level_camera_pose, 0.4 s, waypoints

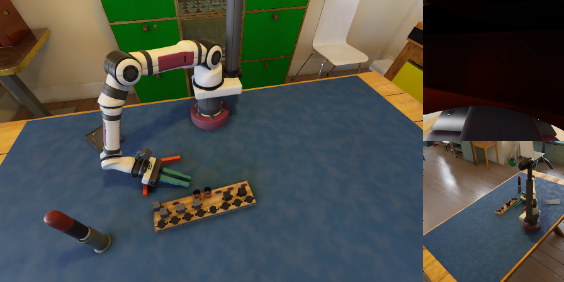R -105 597 323, 90 42 -9, 10 0 100, 12. Camera 614, -2 77 64, 100 3 0
R474649331590542491510500600012

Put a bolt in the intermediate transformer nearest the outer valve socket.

R476650331
